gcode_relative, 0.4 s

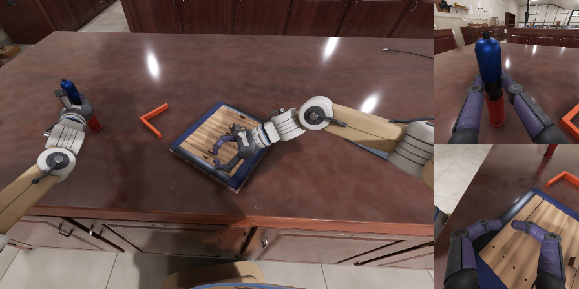R 448 -48 65, 8 81 -58, 100 -6 6, 14, tips 0 -15 130, 0 15 131. L 708 361 146, 98 15 -12, 16 -99 4, 17, tips 0 -9 150, 0 -43 157. Base. Head -8 50. Camera 104 -11 547, 63 -9 -77, -14 -99 0

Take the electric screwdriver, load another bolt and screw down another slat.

T1 G91 G1 X-14.0 Y-28.6 Z0.1 A-21.8 B-0.4 C16.9 S13.9
T2 G91 G1 X0.1 Y0.4 Z-0.2 A0.0 B0.0 C0.0 S2.2
